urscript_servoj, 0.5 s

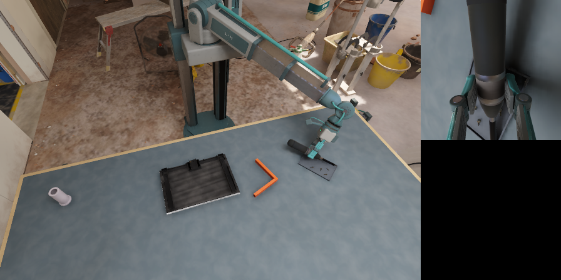R joints -34 76 157 157 -34 -83 -14, 727 296 39, 23 -51 -83, -74 46 -49, 34. Torso joints 690. Base. Camera 1177 -277 909, -59 14 -79, 27 96 -3
servoj([-0.5855, 1.3193, 0.157, 0.157, -0.5877, -1.4516, -0.2378])
rq_move(166)
set_torso([0.690])
set_base([0.000, 0.000, 0.0000])

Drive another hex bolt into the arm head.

servoj([-0.5063, 1.3707, 0.169, 0.169, -0.3201, -1.6317, -0.3827])
rq_move(255)
